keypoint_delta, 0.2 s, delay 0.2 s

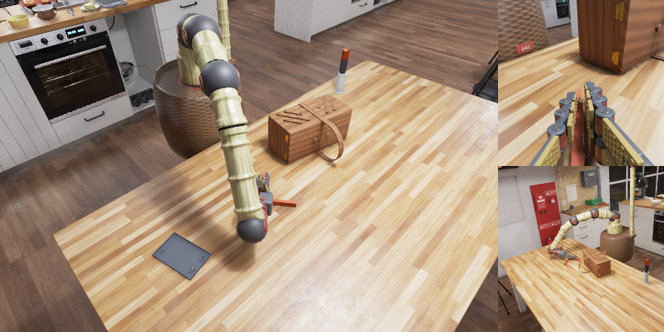R 28 793 803, 13 27 95, 99 0 -14, 10. Base. Camera 1587, -2 67 74, 100 2 0

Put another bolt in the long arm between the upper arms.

R500500500510500500490500502
